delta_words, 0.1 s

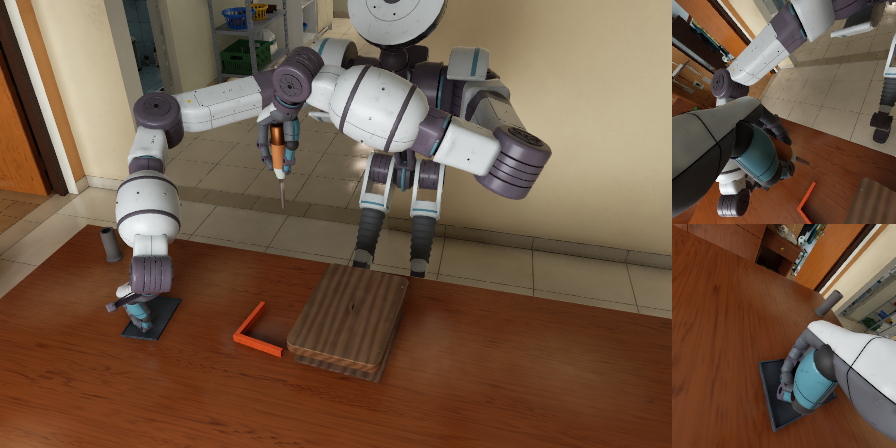R -506 969 988, 1 100 -1, -66 1 75, 0, tips 24 50 133, 28 66 135, 9 55 84. L -137 579 1104, -2 99 -12, 63 -9 -77, 24, tips 21 -34 153, 33 -79 154, 9 -79 154. Base. Camera 971, -1 56 83, 100 2 0

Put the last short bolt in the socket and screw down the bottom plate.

R up 2 open 1t501503499i501497498m500500500 L up 1 close 15t501476493i498511497m500510497 B500500500
